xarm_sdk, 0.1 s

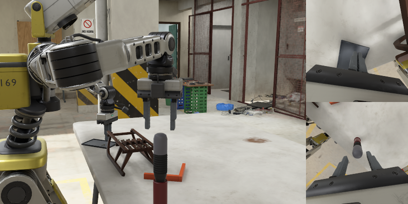R 312 -345 249, 0 0 -100, 87 -50 0, 56. L 301 319 42, 0 0 -100, -67 -74 0, 2. Base. Camera 22 -1134 447, 32 93 -16, 95 -32 0
right.set_servo_cartesian([312.1, -345.0, 248.9, -179.8, 0.1, 60.0])
right.set_gripper_position(432)
left.set_servo_cartesian([301.2, 318.6, 41.6, 179.8, -0.1, -42.0])
left.set_gripper_position(16)
base.move(0.0, 0.0, 0.0)

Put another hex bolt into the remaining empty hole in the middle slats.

left.set_servo_cartesian([302.4, 321.5, 41.6, 179.8, -0.1, -50.5])
left.set_gripper_position(24)
